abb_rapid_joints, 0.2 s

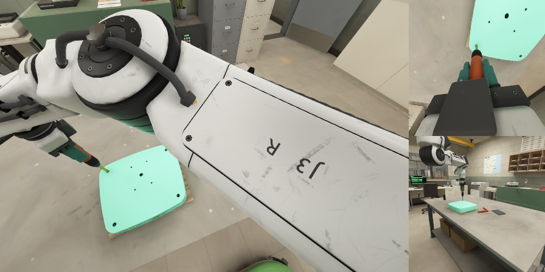R joints -24 95 -113 55 108 -74 135, 827 472 984, 0 1 -100, -86 -51 0, 30. Torso joints 467. Base. Head -20 56. Camera 509 171 1376, 52 -19 -83, -34 -94 0
MoveAbsJ [-24.4,94.9,-112.8,54.9,107.7,-74.5,135.1], vmax, fine, tool0;
g_MoveTo 30.3;
Set_torso [466.9];
Set_base [0.0,0.0,0.0];
Set_head [-19.9,56.1];

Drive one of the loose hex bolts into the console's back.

MoveAbsJ [-24.5,94.7,-112.8,54.6,107.6,-74.5,135.0], vmax, fine, tool0;
g_MoveTo 1.3;
